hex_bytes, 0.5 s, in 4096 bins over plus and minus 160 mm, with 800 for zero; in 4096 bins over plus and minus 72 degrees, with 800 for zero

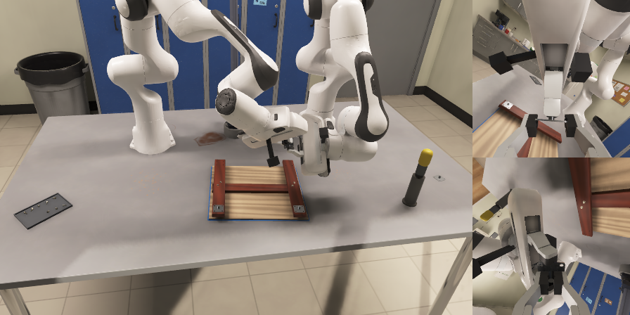R 165 574 972, 65 64 40, -75 53 39, 6. L 183 586 980, -97 -17 -15, -2 -59 81, 33. Camera 1576, 1 55 84, 100 -2 0

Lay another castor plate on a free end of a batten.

8008017FF800800800FFF8017FA8058008008005DD
